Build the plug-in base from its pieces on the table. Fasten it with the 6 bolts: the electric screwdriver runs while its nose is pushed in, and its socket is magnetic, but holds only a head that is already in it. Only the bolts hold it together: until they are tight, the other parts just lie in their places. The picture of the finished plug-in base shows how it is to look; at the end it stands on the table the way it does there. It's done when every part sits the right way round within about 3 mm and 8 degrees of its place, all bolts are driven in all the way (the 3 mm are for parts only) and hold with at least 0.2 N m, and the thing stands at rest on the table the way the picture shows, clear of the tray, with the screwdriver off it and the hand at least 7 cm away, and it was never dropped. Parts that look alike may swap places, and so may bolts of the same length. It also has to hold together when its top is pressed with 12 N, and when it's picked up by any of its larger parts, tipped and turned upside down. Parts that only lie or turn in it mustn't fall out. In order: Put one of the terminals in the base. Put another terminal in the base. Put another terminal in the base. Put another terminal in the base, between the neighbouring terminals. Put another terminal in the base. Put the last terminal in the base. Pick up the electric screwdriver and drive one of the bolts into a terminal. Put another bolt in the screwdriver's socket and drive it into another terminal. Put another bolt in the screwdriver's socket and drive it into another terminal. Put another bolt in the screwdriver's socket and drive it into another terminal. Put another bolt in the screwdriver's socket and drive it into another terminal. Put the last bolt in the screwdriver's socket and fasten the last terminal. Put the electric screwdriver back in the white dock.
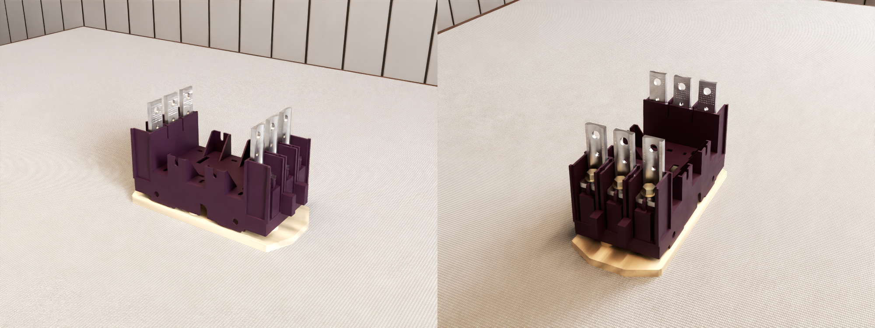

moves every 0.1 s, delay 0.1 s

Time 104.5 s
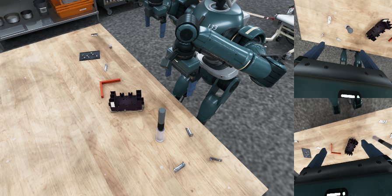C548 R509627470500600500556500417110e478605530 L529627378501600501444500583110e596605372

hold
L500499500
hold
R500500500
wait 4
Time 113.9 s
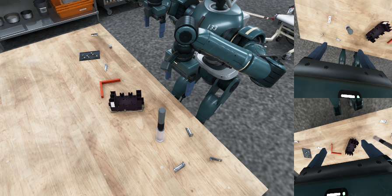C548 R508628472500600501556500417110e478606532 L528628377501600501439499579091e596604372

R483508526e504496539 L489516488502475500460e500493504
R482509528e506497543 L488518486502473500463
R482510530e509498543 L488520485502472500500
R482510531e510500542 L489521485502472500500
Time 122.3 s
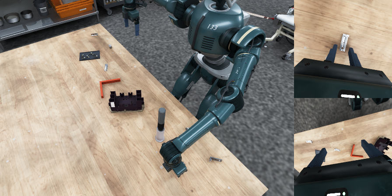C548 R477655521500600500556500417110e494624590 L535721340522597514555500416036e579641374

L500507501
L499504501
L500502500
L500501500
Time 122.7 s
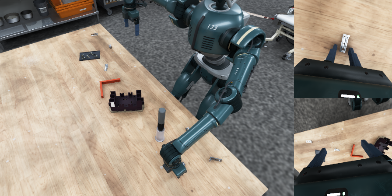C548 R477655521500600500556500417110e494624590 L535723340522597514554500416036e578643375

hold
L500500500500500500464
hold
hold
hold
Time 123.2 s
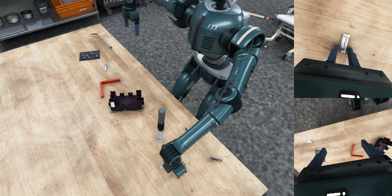C548 R477655521500600500556500417110e494624590 L535724340522597514554500416027e578643375

hold
hold
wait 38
L500498500
L500496500
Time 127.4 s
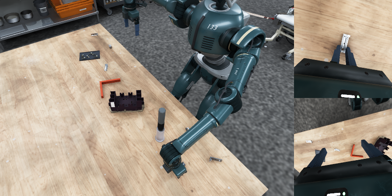C548 R477655521500600500556500417110e494624590 L535724340522597514554500416017e578643375

L501490501
L503483502
L506474504
L510467506
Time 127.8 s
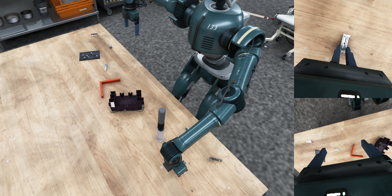C548 R477655521500600500556500417110e494624590 L535719340522597514554500416017e581640373

L514461508
L517458510
L517456511e529471493
Re500499500 L516456512
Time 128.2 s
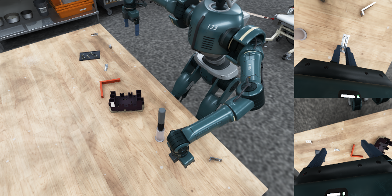C548 R477655521500600500556500417110e494624590 L541704344521597513554500416017e593628368

L516455512
L517455512
L518457511
L517457511
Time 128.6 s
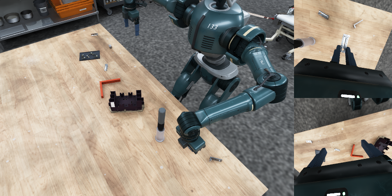C548 R477655521500600500556500417110e494624590 L548684349521597513554500416017e605617366

L514460510
L511466509
L508476506
L505485504
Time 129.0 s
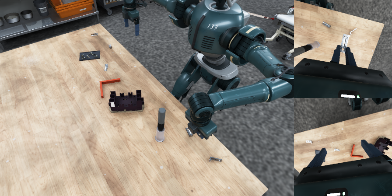C548 R477655521500600500556500417110e494624590 L554668353521597514554500416017e614612367

L503493502
hold
hold
hold
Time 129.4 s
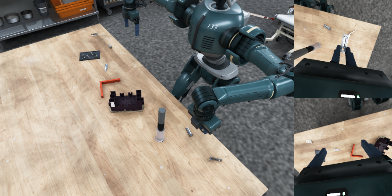C548 R477655521500600500556500417110e494624590 L555664354522597514554500416017e615611367

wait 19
B500498500
B500494500
B500488500
B500482500
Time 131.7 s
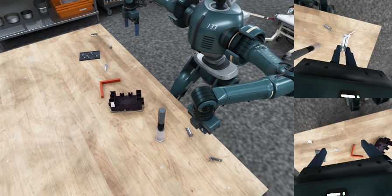C548 R477655522500600501556500417110e494624591 L555664355522597514554500416017e615611368

B500477500
B499473500
B499469500
B499467500
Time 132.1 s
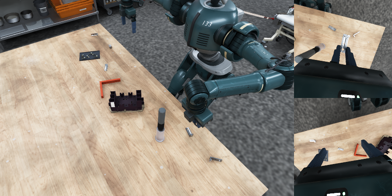C548 R471655530500600501556500417110e489624599 L550664363522597514554500416017e610611376

B500465500
B500464499
B500464499
B499466500
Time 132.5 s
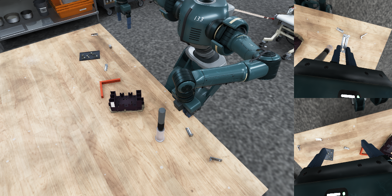C548 R463655542500600501556500417110e480624611 L541664375522597514554500416017e601611388

B499468500
B500472500
B500476500
B500480500
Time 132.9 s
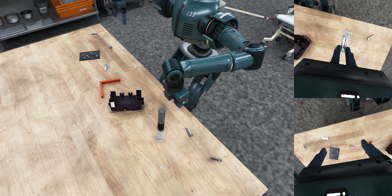C548 R455655554500600500556500417110e473624623 L534663387522597514554500416017e594611400

B500485500
B500492500
hold
hold
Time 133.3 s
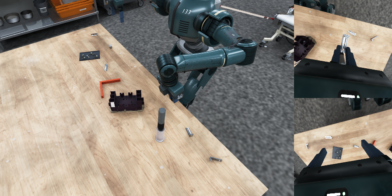C548 R452655560500600500556500417110e469624628 L530663393522597514554500416017e590611406

hold
hold
hold
hold
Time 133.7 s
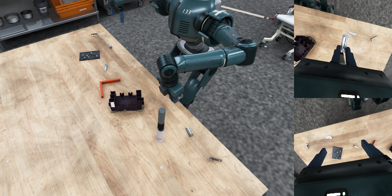C548 R452655559500600500556500417110e469624628 L530664393522597514554500416017e590611405

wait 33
L499500501
L497502502501502502500
L492504504502505506500
L485507508503508511500
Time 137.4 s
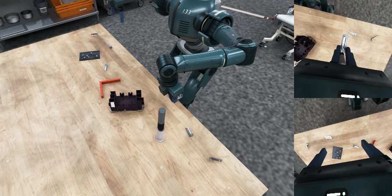C548 R452655559500600500556500417110e469624628 L529664393521597514553501415017e590611405

L478510513505511515500
L473513517506513518500
L470513520507515522500
L468513523507515524500
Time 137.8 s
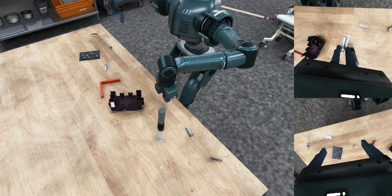C548 R452655559500600500556500417110e469624628 L521668398503598518538516409017e592614405

L467512525507515524500
L468510527506514525500
L470508527505513526500
L470506527505511527500e510513499
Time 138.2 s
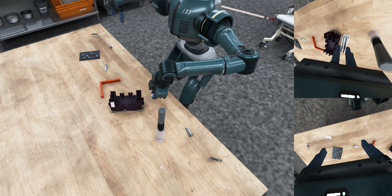C548 R452655559500600500556500417110e469624628 L507673408475592530508533406017e595621404

L470504527504509528500
L472503525503507528500
L475502522502504529500
L478501519501500529500
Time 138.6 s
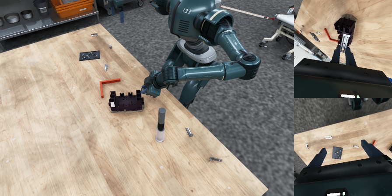C548 R452655559500600501556500417110e469624629 L494675419446574539481535408017e598627403

L481501516499497528500
L485503513497494527500
L489506510495490525500
L494511507494485521500
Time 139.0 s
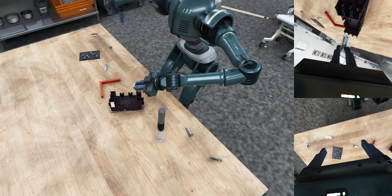C548 R452655559500600500556500417110e469624629 L485676426419547536472523407017e603635404

L499515505493483517500e495494499
Re499502499 L505516501493483512500
L509520496493483506500
L509518496494486502500
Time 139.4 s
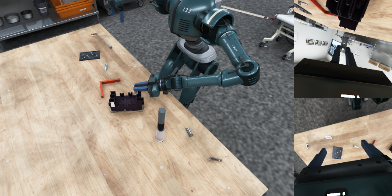C548 R452655559500600500556500417110e469623629 L485682428404527511491508401017e602635404

L508513497495490499500e492498499
L506509498497494499500
L502504499
hold
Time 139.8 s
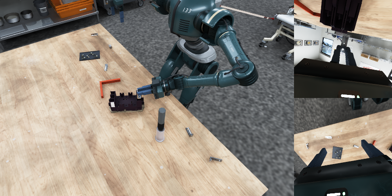C548 R452655559500600500556500417110e469623629 L488688427404526494506500400017e600635404

hold
hold
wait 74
L500501500
hold
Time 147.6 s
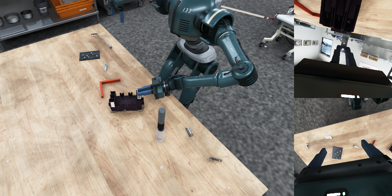C548 R452655559500600500556500417110e469623629 L488689427404526494507500400017e600635404

L500502500
L500503501
L500505501
L499505501
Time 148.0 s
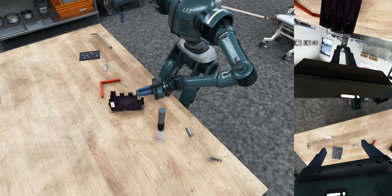C548 R452655559500600500556500417110e469623629 L488690427404526494507500400017e599636404

L499505500
L499505500
L499506501
L500506501
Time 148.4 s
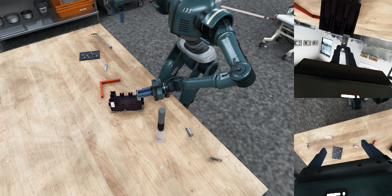C548 R452655559500600500556500417110e469623629 L488692427404526494507500400017e598637404

L500506500
L499506500
L499506500
L499505500499500500500
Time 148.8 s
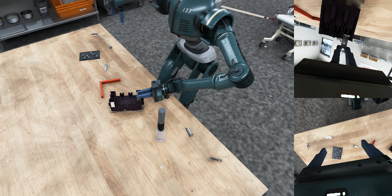C548 R452655559500600500556500417110e469623629 L487695427404526494507500400017e597638404

L500505500
L500505500
L500505500
hold
